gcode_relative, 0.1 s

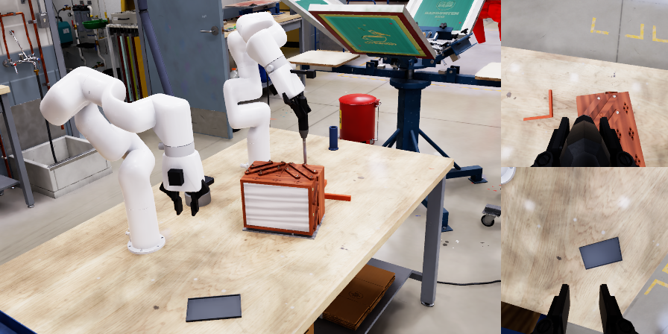R 400 -451 290, 0 0 -100, 92 40 0, 34. L 420 99 401, 51 9 -86, 16 -99 -1, 34. Camera 1299 -1315 907, -57 73 -39, 80 59 -7

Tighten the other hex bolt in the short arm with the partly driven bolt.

T2 G91 G1 X0.0 Y0.0 Z0.0 A0.0 B0.0 C0.0 S0.0
